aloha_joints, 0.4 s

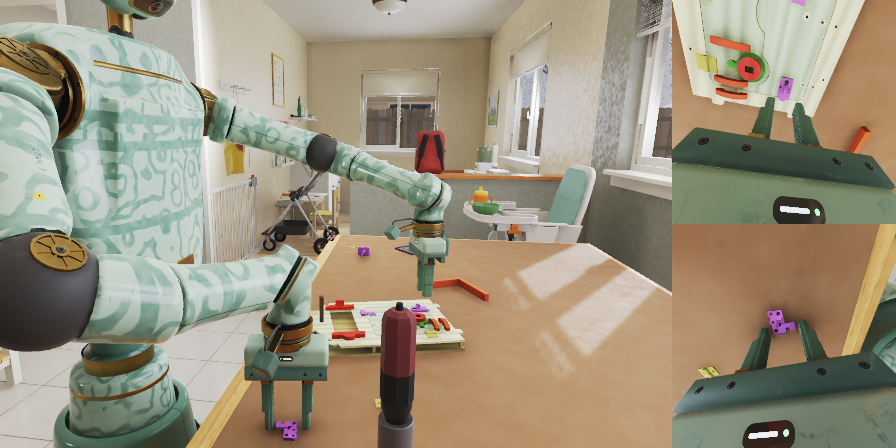R joints 54 41 -81 106 83 -96 -4, 382 -176 13, -2 0 -100, -99 -17 2, 40. L joints 77 25 -88 57 105 -90 73, 590 225 75, 0 0 -100, -25 97 0, 26. Torso joints 339. Base. Camera 529 -715 410, -14 97 -20, 99 14 0
[1.352, 0.442, -1.534, 0.987, 1.829, -1.563, 1.282, 0.24, 0.934, 0.714, -1.418, 1.858, 1.455, -1.679, -0.078, 0.37, 0.339, 0.000, 0.000, 0.000]

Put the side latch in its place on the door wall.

[1.352, 0.442, -1.534, 0.988, 1.828, -1.562, 1.283, 0.24, 0.936, 0.714, -1.418, 1.858, 1.458, -1.681, -0.078, 0.17, 0.339, 0.000, 0.000, 0.000]
